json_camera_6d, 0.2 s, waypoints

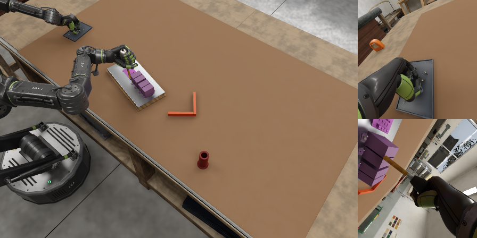R -185 -238 1226, 85 48 -21, 51 -67 54, 0, tips 37 64 102, 20 35 72, 5 34 72, -9 30 68, -20 29 66. L -592 -519 1655, 22 51 83, -10 86 -50, 0, tips 17 -36 106, 18 -58 108, 7 -43 74, -10 -40 66, -21 -39 60. Base. Camera 1863, 0 -54 -84
{"right": {"position": [-0.185, -0.238, 1.226], "rotation": [-0.119, 0.567, 0.815, 0.510, -0.669, 0.540], "gripper": 0.000, "thumb": [0.037, 0.064, 0.102], "index": [0.020, 0.035, 0.072], "middle": [0.005, 0.034, 0.072], "ring": [-0.009, 0.030, 0.068], "little": [-0.020, 0.029, 0.066]}, "left": {"position": [-0.592, -0.519, 1.655], "rotation": [0.971, -0.027, -0.236, -0.099, 0.858, -0.503], "gripper": 0.000, "thumb": [0.017, -0.036, 0.106], "index": [0.018, -0.058, 0.108], "middle": [0.007, -0.043, 0.074], "ring": [-0.010, -0.040, 0.066], "little": [-0.021, -0.039, 0.060]}, "base": [0.000, 0.000, 0.000]}

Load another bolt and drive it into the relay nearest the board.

{"right": {"position": [-0.185, -0.238, 1.226], "rotation": [-0.123, 0.565, 0.816, 0.510, -0.669, 0.540], "gripper": 0.000, "thumb": [0.034, 0.075, 0.096], "index": [0.021, 0.043, 0.055], "middle": [0.005, 0.041, 0.053], "ring": [-0.009, 0.040, 0.049], "little": [-0.021, 0.039, 0.048]}, "left": {"position": [-0.592, -0.519, 1.655], "rotation": [0.971, -0.027, -0.236, -0.098, 0.859, -0.503], "gripper": 0.001, "thumb": [0.017, -0.035, 0.107], "index": [0.018, -0.059, 0.108], "middle": [0.007, -0.044, 0.074], "ring": [-0.010, -0.040, 0.066], "little": [-0.021, -0.039, 0.060]}, "base": [0.000, 0.000, 0.000]}
